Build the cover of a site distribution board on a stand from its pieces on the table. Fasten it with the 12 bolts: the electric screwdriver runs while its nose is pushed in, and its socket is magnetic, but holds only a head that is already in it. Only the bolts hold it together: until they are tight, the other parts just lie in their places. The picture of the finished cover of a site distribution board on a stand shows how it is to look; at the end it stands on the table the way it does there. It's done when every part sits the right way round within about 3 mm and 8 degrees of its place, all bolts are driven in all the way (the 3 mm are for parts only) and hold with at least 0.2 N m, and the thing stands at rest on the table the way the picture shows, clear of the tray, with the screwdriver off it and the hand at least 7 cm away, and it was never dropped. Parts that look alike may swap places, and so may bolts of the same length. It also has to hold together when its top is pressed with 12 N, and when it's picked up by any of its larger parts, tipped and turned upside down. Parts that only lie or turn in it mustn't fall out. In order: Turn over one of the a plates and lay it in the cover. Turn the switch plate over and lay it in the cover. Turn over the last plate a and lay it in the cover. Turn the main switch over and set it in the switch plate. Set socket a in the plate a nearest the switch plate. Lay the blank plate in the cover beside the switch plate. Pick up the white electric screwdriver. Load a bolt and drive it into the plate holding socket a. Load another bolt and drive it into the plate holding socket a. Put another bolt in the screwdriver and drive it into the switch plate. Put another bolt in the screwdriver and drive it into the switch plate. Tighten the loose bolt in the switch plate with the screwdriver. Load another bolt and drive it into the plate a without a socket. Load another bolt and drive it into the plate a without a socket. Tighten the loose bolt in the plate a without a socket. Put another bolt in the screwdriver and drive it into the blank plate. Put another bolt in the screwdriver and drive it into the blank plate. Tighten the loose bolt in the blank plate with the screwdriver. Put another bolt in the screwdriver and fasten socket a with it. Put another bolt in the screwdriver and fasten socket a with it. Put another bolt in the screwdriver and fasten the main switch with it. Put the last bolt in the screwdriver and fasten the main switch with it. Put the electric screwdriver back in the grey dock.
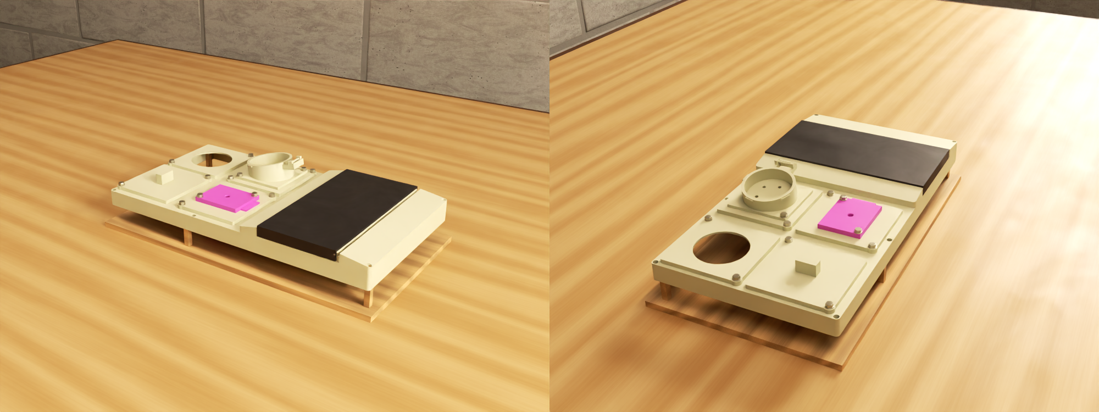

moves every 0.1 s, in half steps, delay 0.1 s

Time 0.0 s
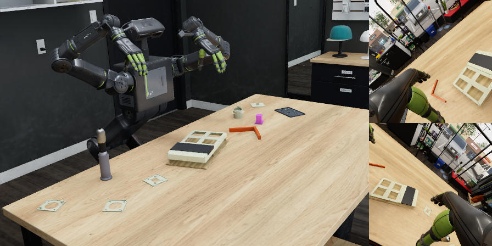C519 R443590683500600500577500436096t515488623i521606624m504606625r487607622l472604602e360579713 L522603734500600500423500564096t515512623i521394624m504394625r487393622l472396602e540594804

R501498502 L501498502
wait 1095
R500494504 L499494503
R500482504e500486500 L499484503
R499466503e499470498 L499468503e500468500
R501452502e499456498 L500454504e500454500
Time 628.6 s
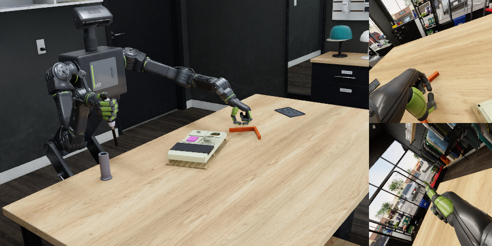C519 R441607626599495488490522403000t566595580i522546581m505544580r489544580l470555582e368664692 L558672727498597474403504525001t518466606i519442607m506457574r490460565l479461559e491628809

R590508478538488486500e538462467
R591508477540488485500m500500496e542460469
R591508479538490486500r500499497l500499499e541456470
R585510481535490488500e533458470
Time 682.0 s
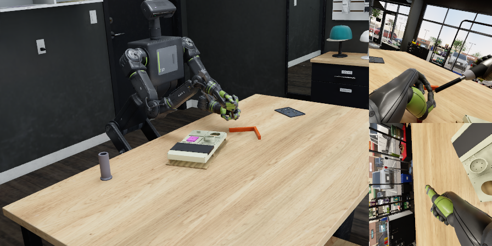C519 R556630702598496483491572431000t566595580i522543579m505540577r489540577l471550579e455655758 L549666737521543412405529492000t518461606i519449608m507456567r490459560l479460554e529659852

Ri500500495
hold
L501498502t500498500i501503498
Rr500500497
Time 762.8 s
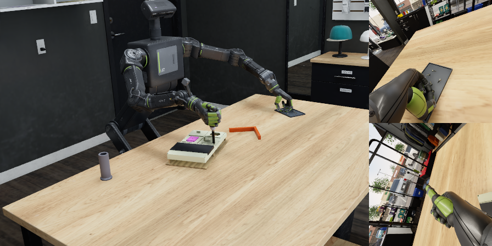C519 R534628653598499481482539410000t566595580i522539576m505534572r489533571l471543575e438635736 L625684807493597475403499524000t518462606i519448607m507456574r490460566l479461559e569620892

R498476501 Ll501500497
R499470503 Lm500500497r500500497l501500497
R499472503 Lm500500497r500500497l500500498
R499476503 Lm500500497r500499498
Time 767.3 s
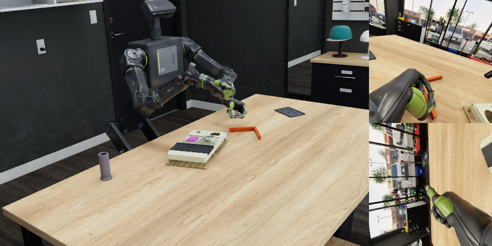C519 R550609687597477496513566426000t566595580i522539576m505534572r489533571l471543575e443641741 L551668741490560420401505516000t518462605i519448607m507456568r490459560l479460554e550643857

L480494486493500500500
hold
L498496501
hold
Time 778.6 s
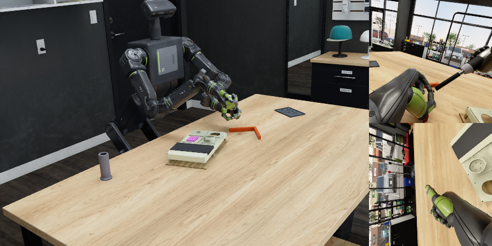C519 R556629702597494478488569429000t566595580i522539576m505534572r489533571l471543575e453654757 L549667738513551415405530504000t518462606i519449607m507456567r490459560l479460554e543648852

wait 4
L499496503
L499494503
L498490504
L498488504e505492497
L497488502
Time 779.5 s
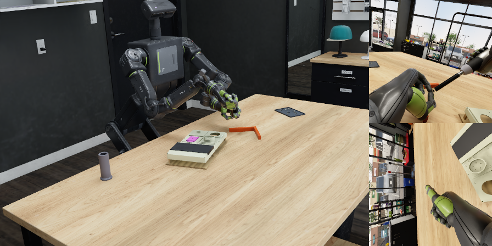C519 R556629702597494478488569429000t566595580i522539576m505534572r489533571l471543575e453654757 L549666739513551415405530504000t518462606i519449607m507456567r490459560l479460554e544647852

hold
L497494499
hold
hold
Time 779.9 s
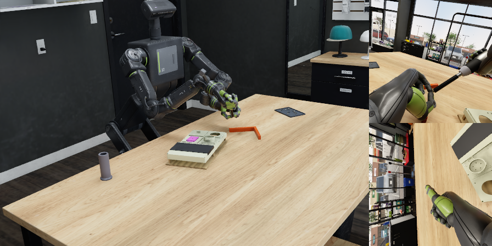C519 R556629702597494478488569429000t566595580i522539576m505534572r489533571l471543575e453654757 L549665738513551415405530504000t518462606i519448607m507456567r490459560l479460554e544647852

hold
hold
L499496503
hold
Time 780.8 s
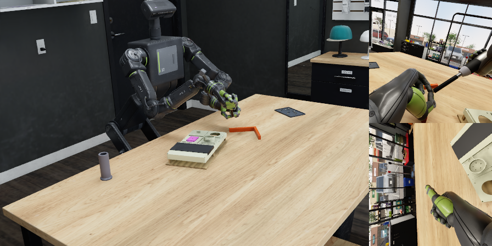C519 R556629702597494478488569429000t566595580i522539576m505534572r489533571l471543575e453654756 L549665738513551415405530504000t518462606i519448607m507456567r490459560l479460554e544646852

L499500503
L499502506
L500504507
hold
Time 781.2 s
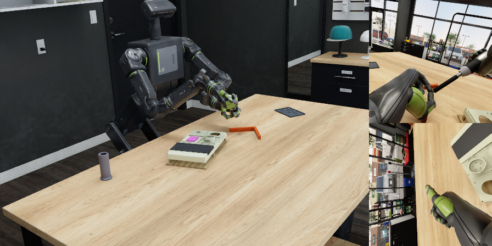C519 R556629702597494478488569429000t566595580i522539576m505534572r489533571l471543575e453654757 L549665738513551415405530504000t518462606i519448607m507456567r490459560l479460554e544647852

hold
hold
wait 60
L501494502
hold
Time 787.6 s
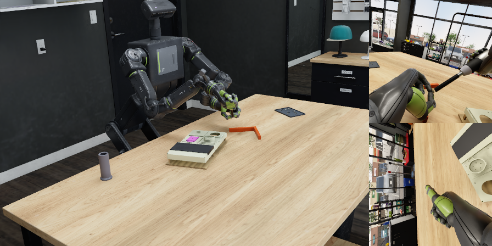C519 R556629702597494478488569429000t566595580i522539576m505534572r489533571l471543575e453654757 L549665739513551415405530504000t518462606i519448607m507456567r490459560l479460554e544647852

L500494500
L498494501
L498494501
L498494501
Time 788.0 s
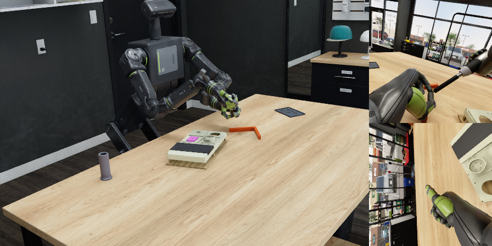C519 R556629702597494478488569429000t566595580i522539576m505534572r489533571l471543575e453654757 L549665738513551415405530504000t518462606i519448607m507456567r490459560l479460554e544647852

hold
hold
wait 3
L501494502
L500494500
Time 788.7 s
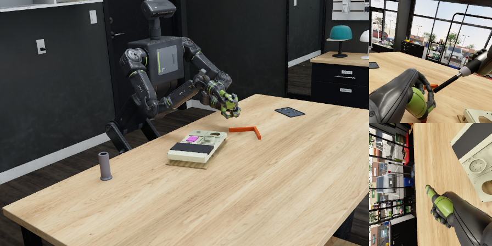C519 R556629702597494478488569429000t566595580i522539576m505534572r489533571l471543575e453654756 L549664738513551415405530504000t518462606i519448607m507456567r490459560l479460554e544647852

hold
hold
hold
L499498503t501498499
L500500504
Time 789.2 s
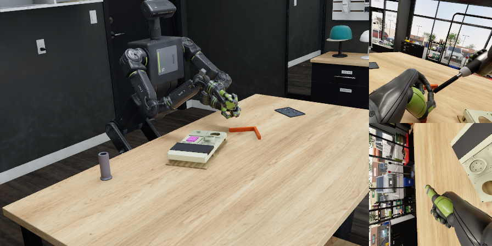C519 R556629702597495478488569429000t566595580i522539576m505534572r489533571l471543575e453654756 L549664738513551415405530504000t518462606i519448607m507456567r490459560l479460554e544647852

L500502507
L500504507
L500502507
hold
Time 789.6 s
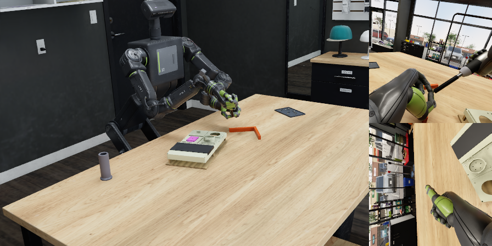C519 R556630702597494478488569429000t566595580i522539576m505534572r489533571l471543575e453654757 L549665739513551415405530504000t518462606i519448607m507456567r490459560l479460554e544647853

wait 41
Lt500498499
hold
hold
hold
hold
hold
hold
hold
hold
hold
hold
hold
hold
hold
hold
hold
hold
hold
L500496500
L499496498
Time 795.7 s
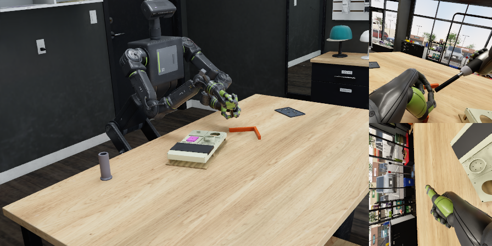C519 R556629702597494478488569429000t566595580i522539576m505534572r489533571l471543575e453654757 L549665739513551415405530504000t518462606i519448607m507456567r490459560l479460554e544647852

L499496498
L499494498
hold
L500496500
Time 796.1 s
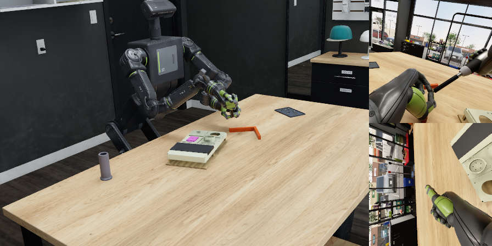C519 R556629702597494478488569429000t566595580i522539576m505534572r489533571l471543575e453654757 L549665738513551415405530504000t518462606i519448607m507456567r490459560l479460554e544647852

L502498499
hold
Rm501502494 L498496504
hold
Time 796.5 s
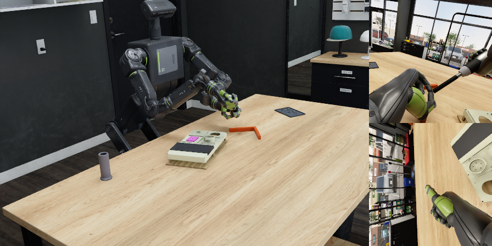C519 R556629702597494478488569429000t566595580i522539576m505534572r489533571l471543575e453654757 L549665738513551415405530504000t518462606i519448607m507456567r490459560l479460554e544647851

L500496504
hold
L501496502
hold
hold
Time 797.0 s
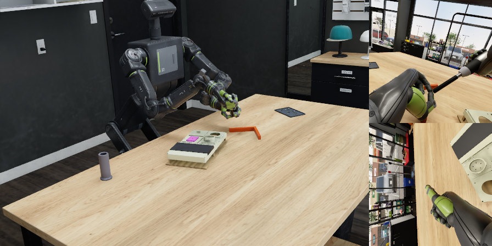C519 R556629702597494478488569429000t566595580i522539576m505534572r489533571l471543575e453654757 L549664738513551415405530504000t518462606i519448607m507456567r490459560l479460554e544647852

L498498501
L499500503
L500502504
L501504509
L501506509
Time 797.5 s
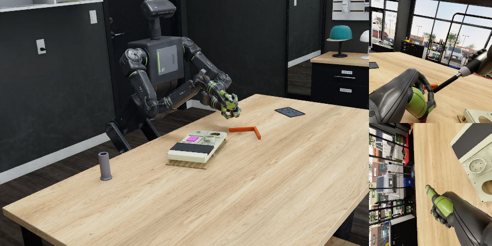C519 R556630702597494478488569429000t566595580i522539576m505534572r489533571l471543575e453654757 L549665738513551415405530504000t518462606i519448607m507456567r490459560l479460554e544647852

hold
hold
hold
hold
hold
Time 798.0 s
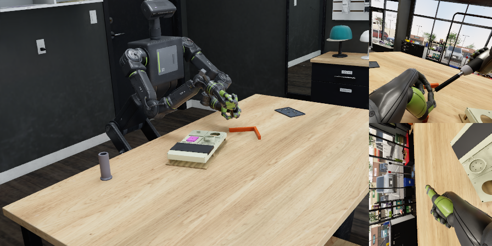C519 R556629702597494478488569429000t566595580i522539576m505534572r489533571l471543575e453654757 L549666739513551415405530504000t518461606i519449607m507456567r490459560l479460554e544648852

L499496503
Le503494498
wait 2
Li500501500
hold
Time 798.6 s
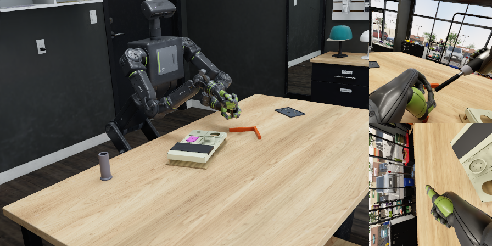C519 R556629702597494478488569429000t566595580i522539576m505534572r489533571l471543575e453654757 L549666739513551415405530504000t518461606i519449607m507456567r490459560l479460554e544647852

hold
Lt500498499
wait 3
Li500502499
hold
hold
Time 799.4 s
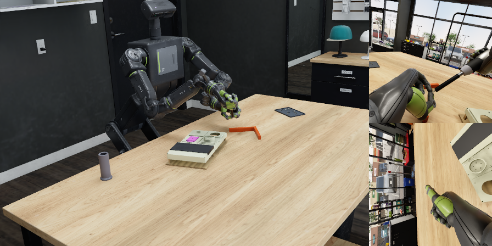C519 R556629702597494478488569429000t566595580i522539576m505534572r489533571l471543575e453654757 L549666739513551415405530504000t517461606i519449607m507456567r490459560l479460554e544647852

Lt500497499
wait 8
Li500501500
hold
hold
Lt501498499
hold
hold
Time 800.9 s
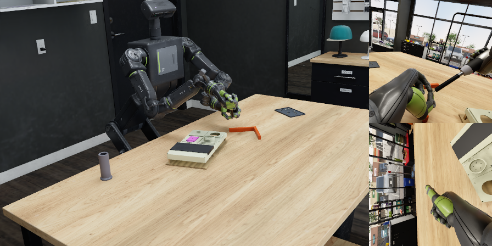C519 R556629702597494478488569429000t566595580i522539576m505534572r489533571l471543575e453654757 L549666739513551415405530504000t517461606i519449607m507456567r490459560l479460554e544647852

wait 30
Lt500499500
Lt500501500i500499500
Lt500503500i500497500
Lt500505500i499495500
Lt500505500i499495500
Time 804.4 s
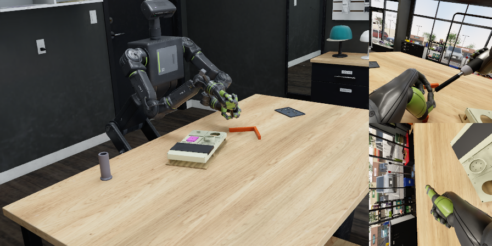C519 R556630702597494478488569429000t566595580i522539576m505534572r489533571l471543575e453654757 L549666739513551415405530504000t517463606i519447607m507456567r490459560l479460554e544647852

L499498503t500501500i499495500m500500502r500500502l500500502
Lm500499504r500502503l500501503
Lt500499500r500502503l500501504
R499492498 L499498506m499499503r500501503
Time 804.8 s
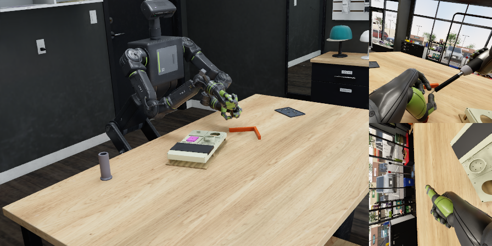C519 R556629702597494478488569429000t566595580i522539576m505534572r489533571l471543575e453654757 L549666739513551415405530504001t517465606i518442607m507456570r490460562l479460557e544647852

R499488494 L499498510m499500502
R490480487497500502500 L497498514503502501500m500500502r500500502l500500501
R481472484488500503500 L488500512505504504500m500500502r500500502
R465468482475500506500 L473502498510508508500
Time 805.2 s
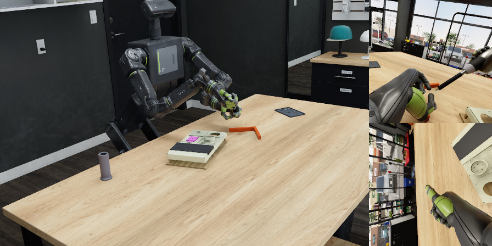C519 R554627700597494478487567427000t566595580i522539576m505534572r489533571l471543575e452653755 L548666740511553416405529505002t517465606i518441607m506456572r490460565l479461559e545647854

R452468480465500508500 L455504481515514512500m500500501
R442468486457498510500 L440502459519518516500m500501501e487478456
R435468490451498511500r500501496 L433504445524520520500
R435468490446498512500 L437506443524520520500e476464437
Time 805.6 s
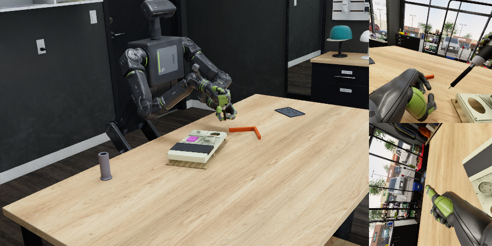C519 R544621696598494480485543411000t566595580i522539576m505534572r489533571l471543575e439654750 L537668734496563422403518519001t517465606i518441607m506456574r490460566l479461559e542643846

R437468489445498510500m500502494 L444506450520518518500e482452441
R446476493452498510500 L459504464515514512500e488454453
R457486496463498509500 L475502478510508508500
R471498499473498505500 L489500490505504504500e494482483
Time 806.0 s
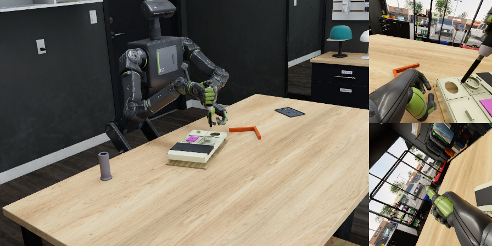C519 R531616693599495483484506402000t566595580i522539575m505534572r489533571l471543575e424654747 L526670724480572433405503531001t517465606i518441607m506457574r490460566l479461559e538635836

R484512501485498502500i500501495 L497498499
R494518501494500501500m500502494
R497520502
R499518506e495508508
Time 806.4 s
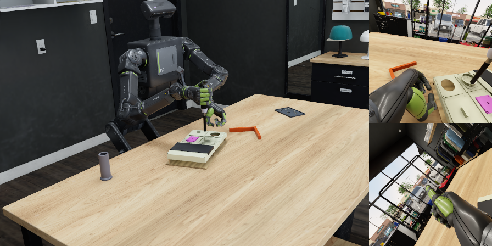C519 R528619692599495485485495401000t566595580i522539575m505534572r489533571l471543575e421656749 L525670723479572434405501533001t517465606i518441607m506457574r490460566l479461559e539634835

R499510503
R501502502
hold
R500496504
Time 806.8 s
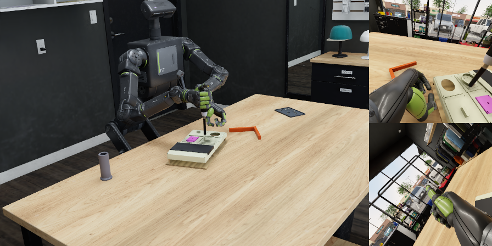C519 R528622692599495485484496401000t566595580i522539575m505534572r489533571l471543575e421657750 L525670723479572434405501532001t517465606i518441607m506457574r490460566l479461559e539634835

hold
hold
R499496503498500501500
hold
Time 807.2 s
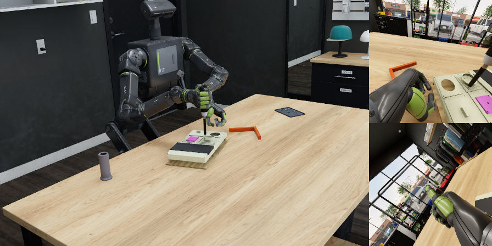C519 R528622692599495485484495401000t566595580i522539575m505534572r489533571l471543575e421657750 L525670723479572434405501532001t517465606i518441607m506457574r490460566l479461559e539634835

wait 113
R500496504
R501496506
R500496507
R498498508
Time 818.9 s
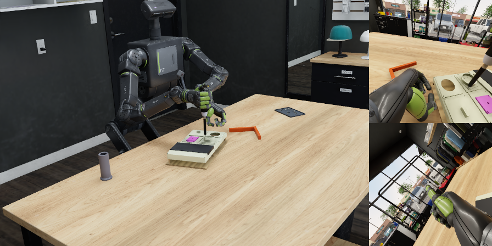C519 R528622693599495485484495401000t566595580i522539575m505534572r489533571l471543575e421657751 L525670723479572434405501532001t517465606i518441607m506457574r490460566l479461559e539634835

R496498509
R496498509
R498498508
hold
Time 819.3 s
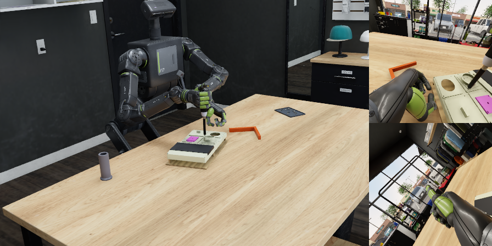C519 R527622694599495485484495401000t566595580i522539575m505534572r489533571l471543575e420658751 L525670723479572434405501532001t517465606i518441607m506457574r490460566l479461559e539634835

R498498504
R498500504
hold
hold
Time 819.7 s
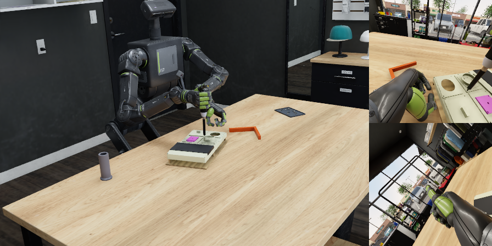C519 R527623694599495485484495401000t566595580i522539575m505534572r489533571l471543575e420658752 L525670723479572434405501532001t517465606i518441607m506457574r490460566l479461559e539634835

R499498503
hold
hold
R499496503
R499498503
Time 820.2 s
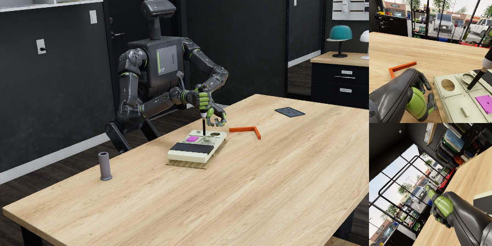C519 R527623694599495485484495401000t566595580i522539575m505534572r489533571l471543575e420659752 L525670723479572434405501532001t517465606i518441607m506457574r490460566l479461559e539634835

hold
hold
Rr499501496
hold
hold
Rm500502494r500501496
Ri500501495
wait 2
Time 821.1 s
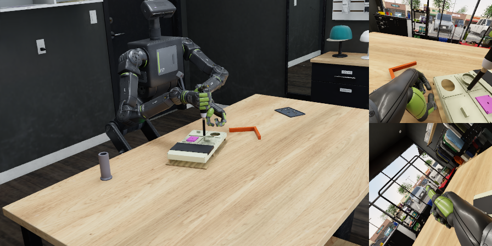C519 R527623694599495485484495401000t566595580i522538575m505533571r489533570l471543575e420659752 L525670723479572434405501532001t517465606i518441607m506457574r490460566l479461559e539634835

R500498504
hold
R499500503
R499500503
R499502503
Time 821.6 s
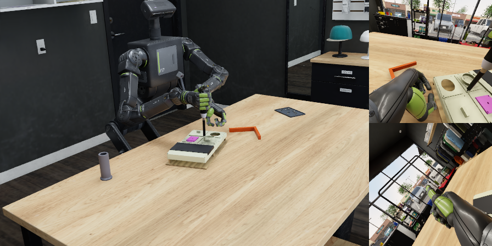C519 R527624694599495485484495401000t566595580i522538575m505533571r489533570l471543575e420659752 L525670723479572434405501532001t517465606i518441607m506457574r490460566l479461559e539634835

hold
R500498504
hold
hold
hold
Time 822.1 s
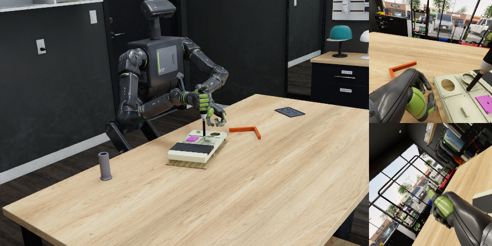C519 R527625695599495485484495401000t566595580i522538575m505533571r489533570l471543575e420659753 L525670723479572434405501532001t517465606i518441607m506457574r490460566l479461559e539634835

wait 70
Rr500501496
hold
Rm500502494
hold
hold
hold
hold
hold
hold
hold
hold
hold
hold
hold
hold
hold
hold
hold
hold
hold
hold
hold
hold
hold
hold
hold
hold
hold
hold
hold
hold
hold
hold
hold
hold
hold
hold
hold
hold
hold
hold
hold
Rm500503493
hold
hold
Ri500501495
hold
hold
hold
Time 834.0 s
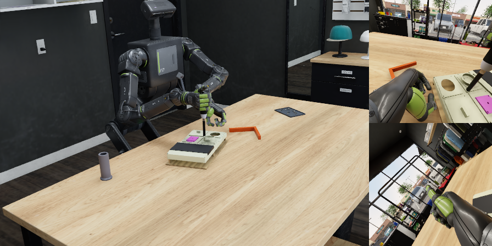C519 R527625695599495485484495401000t566595580i522538575m505533571r489533570l471543574e420659753 L525670723479572434405501532001t517465606i518441607m506457574r490460566l479461559e539634835

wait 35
R501498502 L508498509502500499500
R501502502 L519500516t500501500i500499500e517488508
R499504503r500501496 L538502528504502500500
R499508503 L556502538508502498500
R501508502 L567500548510502496500e547488542
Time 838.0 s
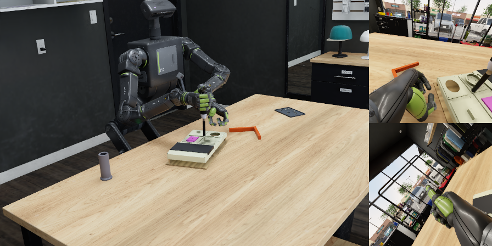C519 R527625695599495485485495401000t566595580i522538575m505533571r489532570l471543574e420659753 L531671728479574437406501533002t517466606i518440607m506457574r490460566l479461559e545632840

R501508502 L573498554510502496500
L576500559510504496500
L578500562510504496500e549480557
R501508502 L579502564510502496500
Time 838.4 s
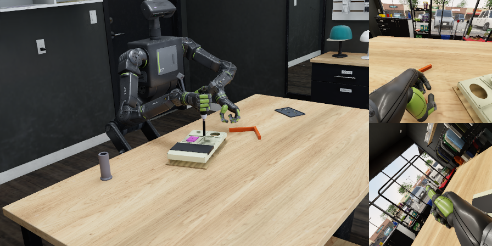C519 R527625695599495485485495401000t566595580i522538575m505533571r489532570l471543574e420659753 L547672740480579443406501535002t517466606i518440607m506457574r490460566l479461559e556629852

L579502564511502498500
L582502565512502497500e536476558
L582500565511504495500
R499508503 L581502563511504495500
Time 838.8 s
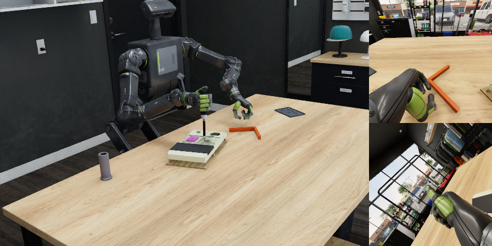C519 R527625695599496485485494401000t566595580i522538575m505533571r489532570l471543574e420659753 L563673752481584449407501536002t517466606i518440607m506457574r490460566l479461559e562626861

L581504558510502496500e522478547
R498508501 L581502556510502496500
Ri500501494 L579500557511502495500
R497508499 L575502557511502495500
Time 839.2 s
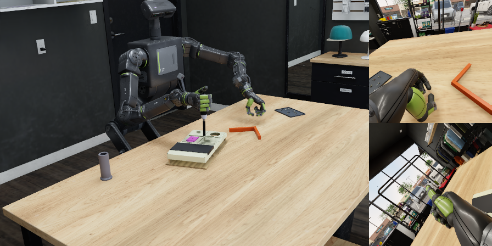C519 R527626695599496485485494401000t566595580i522538575m505533571r489532570l471543574e420660753 L583674767482588457408501539002t517466606i518440607m506457574r490460566l479461559e567620875

L573502558510502496500e510478536
R496510500e499504506 L577500561510502496500
L579498560510502496500
L577500561511502495500
